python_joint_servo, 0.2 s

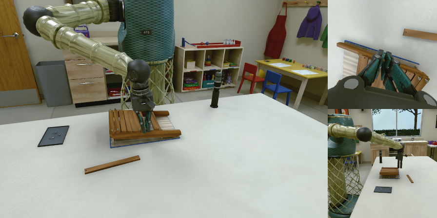R joints 86 27 74 91 89 69 -127, 764 -11 90, -3 8 -100, 19 -98 -9, 6. Torso joints 725. Base. Camera 1463 4 517, -89 8 -45, 8 100 2
arm.servo_j([1.494, 0.478, 1.300, 1.594, 1.559, 1.209, -2.215])
arm.gripper.move(0.006)
torso.move(0.725)
base.move(0.000, 0.000, 0.000)

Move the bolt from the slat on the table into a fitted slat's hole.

arm.servo_j([1.493, 0.477, 1.299, 1.593, 1.559, 1.208, -2.215])
arm.gripper.move(0.000)
